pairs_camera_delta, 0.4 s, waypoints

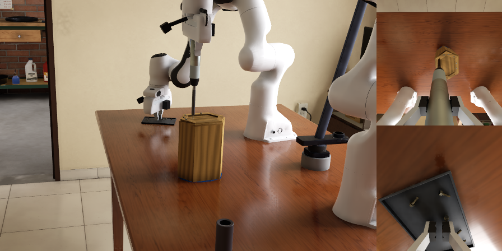R -137 -39 2195, -4 96 29, 44 -25 86, 9. L 21 -224 1442, -4 96 29, -25 -29 92, 31. Camera 626, 3 -96 -29

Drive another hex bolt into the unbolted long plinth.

R: position x=-5 y=-1 z=+3 grip=+1 | L: position x=+0 y=-1 z=+0 rotation rx=+0.0 ry=+0.0 rz=-0.1 grip=-10
